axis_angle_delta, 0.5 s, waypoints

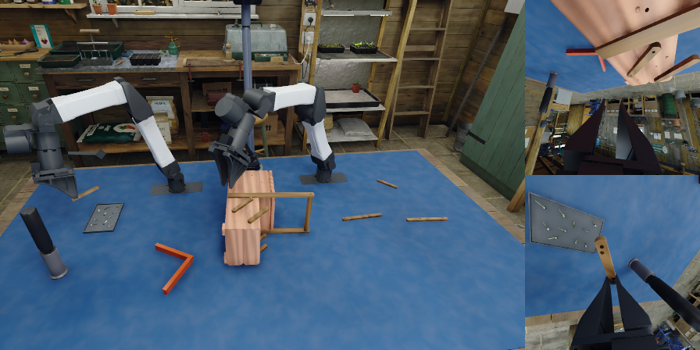R 274 -567 153, 36 1 -93, 82 48 32, 11. L 372 -109 225, 57 -45 -69, 69 72 10, 24. Camera 1113 -134 744, -82 14 -55, 15 99 2

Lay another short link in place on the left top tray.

right position: 5.9 10.8 6.4; rotation: 0.76 -0.62 -0.22 15.5; gripper: 0.7
left position: -2.0 -7.5 2.6; rotation: -0.66 -0.48 0.57 32.9
